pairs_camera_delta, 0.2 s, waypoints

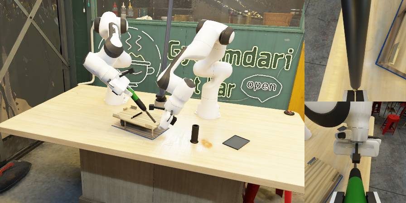R -109 -46 1329, 78 61 13, -7 30 -95, 30. L 42 128 1371, -51 79 36, 13 -34 93, 2. Camera 717, 3 -94 -34

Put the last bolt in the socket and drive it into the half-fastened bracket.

R: position x=+4 y=+7 z=+2 rotation rx=-4.1 ry=-4.8 rz=-1.8 grip=-30 | L: position x=+0 y=+0 z=+0 grip=-2
